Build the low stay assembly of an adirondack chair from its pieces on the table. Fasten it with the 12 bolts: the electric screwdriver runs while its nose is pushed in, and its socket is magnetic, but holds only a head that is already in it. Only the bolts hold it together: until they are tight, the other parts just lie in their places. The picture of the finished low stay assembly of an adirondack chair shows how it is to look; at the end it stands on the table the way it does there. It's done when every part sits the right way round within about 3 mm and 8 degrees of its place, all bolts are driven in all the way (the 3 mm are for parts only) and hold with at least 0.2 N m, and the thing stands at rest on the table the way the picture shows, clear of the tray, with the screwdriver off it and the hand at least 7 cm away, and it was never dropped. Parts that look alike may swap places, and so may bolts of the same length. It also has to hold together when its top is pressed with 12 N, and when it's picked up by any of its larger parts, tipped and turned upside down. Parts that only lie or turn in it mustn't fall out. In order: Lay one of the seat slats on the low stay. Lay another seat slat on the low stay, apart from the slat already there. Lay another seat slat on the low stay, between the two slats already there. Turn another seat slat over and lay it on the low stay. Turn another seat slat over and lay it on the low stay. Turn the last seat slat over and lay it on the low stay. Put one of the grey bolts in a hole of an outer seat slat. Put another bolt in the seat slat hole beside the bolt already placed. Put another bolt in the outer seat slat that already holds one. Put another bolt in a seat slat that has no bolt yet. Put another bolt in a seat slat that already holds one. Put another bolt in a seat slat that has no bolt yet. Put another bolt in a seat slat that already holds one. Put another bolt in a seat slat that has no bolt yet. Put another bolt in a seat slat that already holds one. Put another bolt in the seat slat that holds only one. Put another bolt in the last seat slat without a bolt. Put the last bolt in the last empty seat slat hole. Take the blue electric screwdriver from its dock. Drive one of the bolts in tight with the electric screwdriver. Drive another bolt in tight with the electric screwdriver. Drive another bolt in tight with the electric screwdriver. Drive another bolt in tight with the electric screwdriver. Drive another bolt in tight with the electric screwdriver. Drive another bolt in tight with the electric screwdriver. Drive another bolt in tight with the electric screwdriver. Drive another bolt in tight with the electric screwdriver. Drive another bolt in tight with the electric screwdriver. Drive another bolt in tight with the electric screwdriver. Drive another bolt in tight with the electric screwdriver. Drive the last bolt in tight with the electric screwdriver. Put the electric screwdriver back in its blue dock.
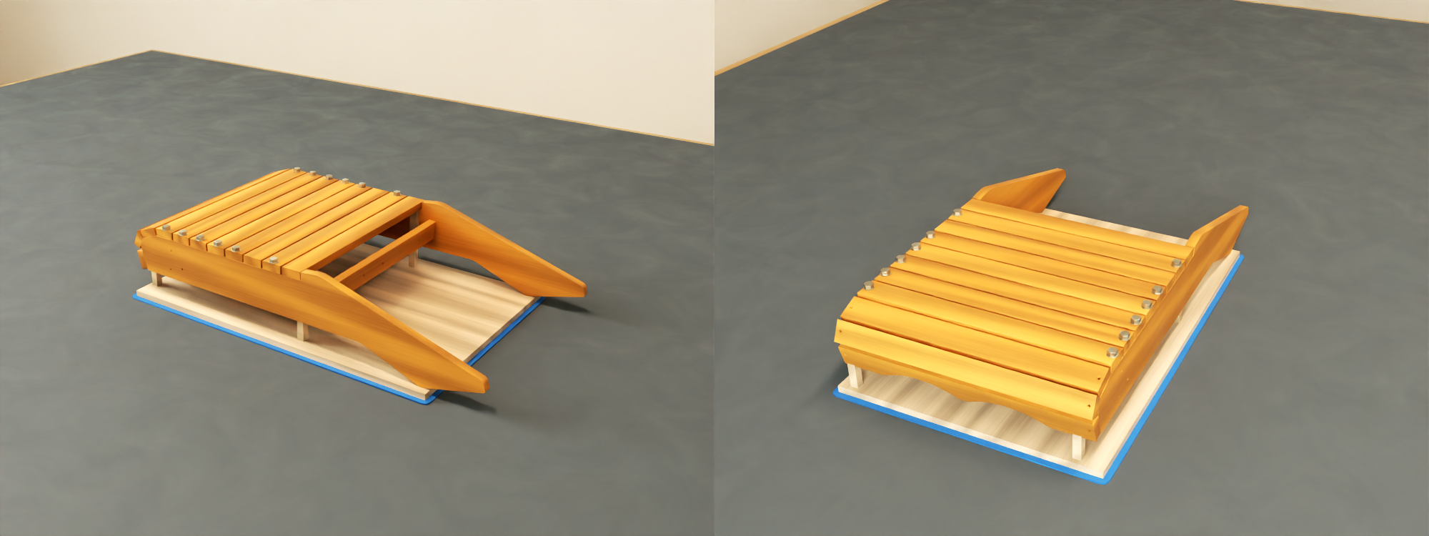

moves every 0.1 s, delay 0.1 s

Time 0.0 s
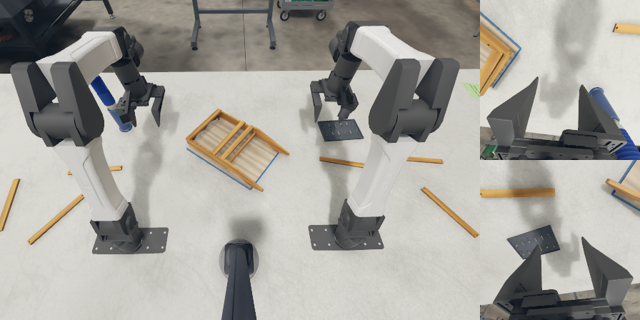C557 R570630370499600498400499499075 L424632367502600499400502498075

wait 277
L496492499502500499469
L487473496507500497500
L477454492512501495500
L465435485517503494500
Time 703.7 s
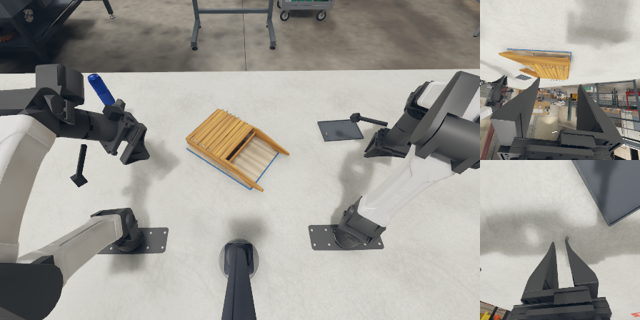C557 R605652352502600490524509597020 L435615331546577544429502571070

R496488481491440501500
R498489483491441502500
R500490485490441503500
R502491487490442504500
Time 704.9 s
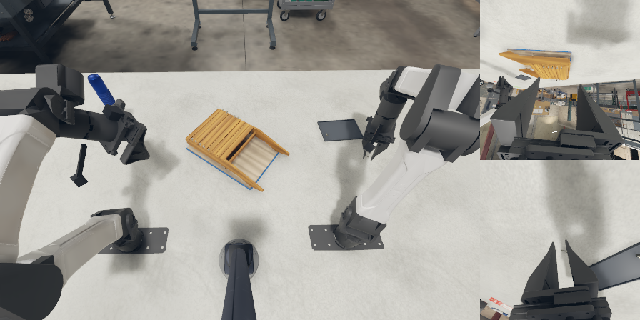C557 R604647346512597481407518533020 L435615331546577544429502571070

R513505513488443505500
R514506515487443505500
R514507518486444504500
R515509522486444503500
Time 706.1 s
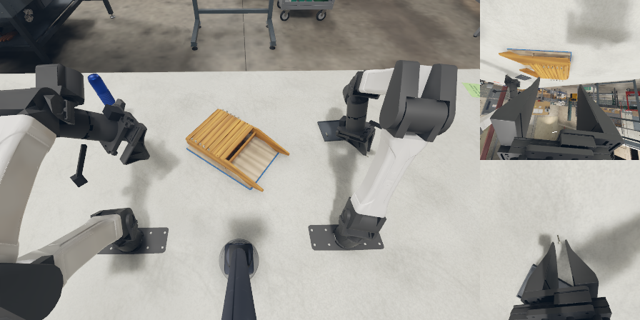C557 R609653356529592474434499425020 L435615331546577544429502571070

R501503502497495499500
R501501502499498500500
R501500502500500500500
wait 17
R503500501499499500500
R505500501499497501500
R507501501498496502500
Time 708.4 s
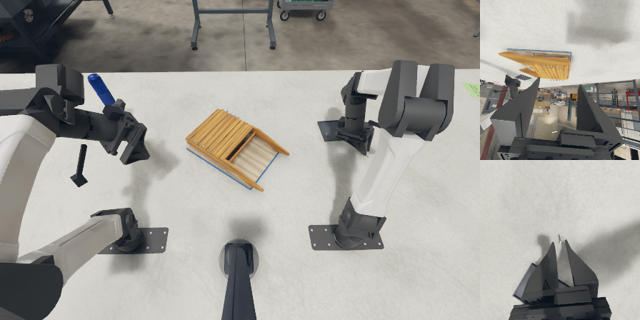C557 R609653356530591473436498424020 L435615331546577544429502571070

hold
R505501501
R502501502500499500500
R500501502
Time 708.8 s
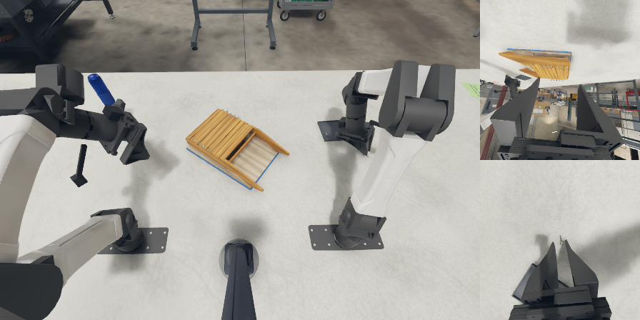C557 R609653356530592473438497422020 L435615331546577544429502571070

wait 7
R500504500499500500500
R500510499496500501500
R500514498495500501500
R500515497
R500513497495500501500
R499509499
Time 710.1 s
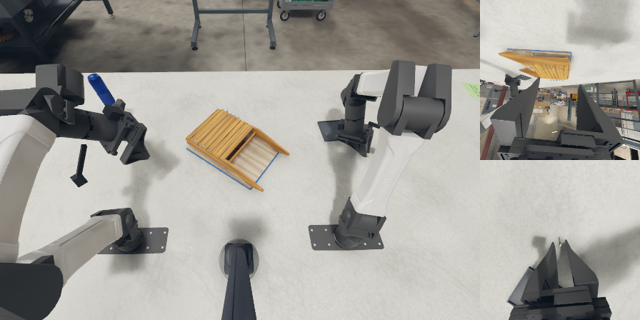C557 R609655355529591470438494422020 L435615331546577544429502571070

R499507500
R500505501499500500500
R500503501500500500500
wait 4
R500503501500500500480
hold
hold
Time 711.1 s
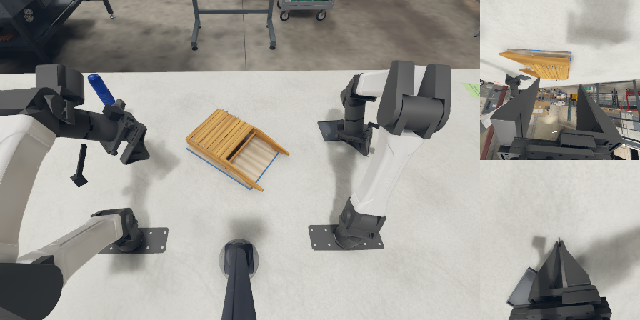C557 R609655355530591470438494422006 L435615331546577544429502571070

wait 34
R499498501
R494479503501500501500
R486463508505501502500
R470465521516504502500
R452474537529508503500
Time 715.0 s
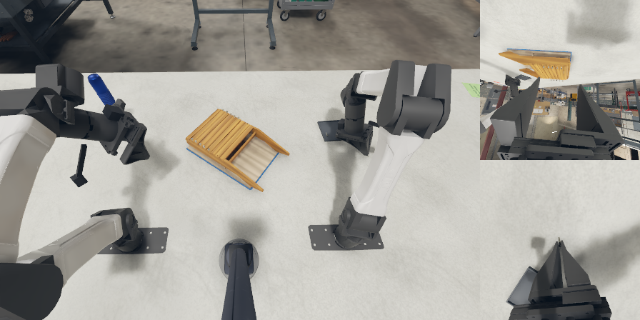C557 R609653356529591469438493422006 L435615331546577544429502571070

R435487549538510505500
R424498556542511508500
R419504555541511512500
R418503549538511515500
